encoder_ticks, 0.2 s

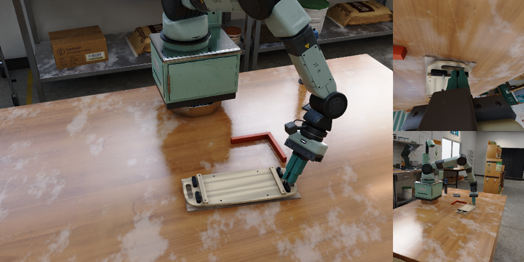R joints -13 67 24 92 -74 55 -25, 491 121 798, 21 -46 -86, 93 37 3, 6. Camera 1178 -361 1541, -77 24 -59, 30 95 0
1896,2806,2316,3097,1209,2677,1759,6

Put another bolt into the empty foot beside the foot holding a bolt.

1895,2809,2315,3096,1208,2675,1760,4
